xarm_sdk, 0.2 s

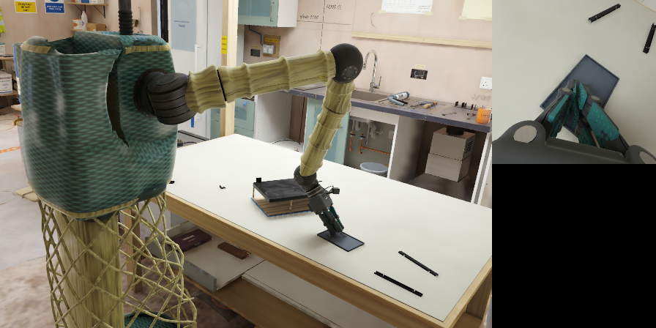R 612 -487 32, 18 -58 -80, -95 -30 0, 6. Base. Camera -679 -1274 800, 67 66 -34, 71 -70 4
arm.set_servo_cartesian([611.8, -487.4, 31.8, -179.9, -37.2, -72.4])
arm.set_gripper_position(48)
base.move(0.0, 0.0, 0.0)

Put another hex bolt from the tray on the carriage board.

arm.set_servo_cartesian([611.7, -487.6, 31.8, -180.0, -37.1, -72.4])
arm.set_gripper_position(28)
